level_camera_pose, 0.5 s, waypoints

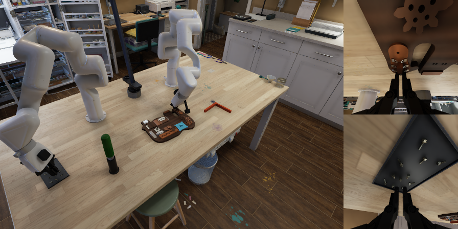R -525 777 536, 37 93 -5, 14 -1 99, 8. L 45 780 1055, -27 88 39, -81 0 -58, 6. Camera 826, 2 63 78, 100 -2 0
R369694384537593495514499599008 L511695514473588539419500442006

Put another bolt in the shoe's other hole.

R369699384537593495515500599009 L511695514473588539419500442000
